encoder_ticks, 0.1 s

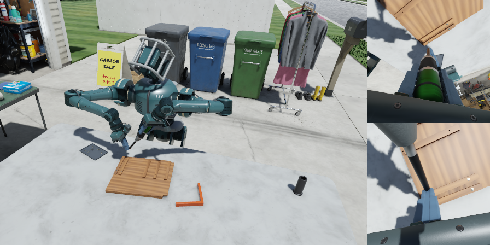R joints 100 36 -96 116 -79 67 -12, 386 -33 107, 0 35 -94, 100 0 0, 0. L joints 120 50 -100 114 -50 64 -68, 388 79 242, 0 -57 -82, 79 -51 35, 35. Torso joints 261. Base. Camera 1360 533 930, -83 -21 -51, -27 96 4
3181,2459,959,3363,1152,2805,1909,0,3411,2618,915,3342,1477,2779,1273,35,261,0,0,2048

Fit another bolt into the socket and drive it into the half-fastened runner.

3180,2459,958,3363,1151,2804,1909,14,3411,2620,917,3343,1477,2777,1271,0,261,0,0,2048
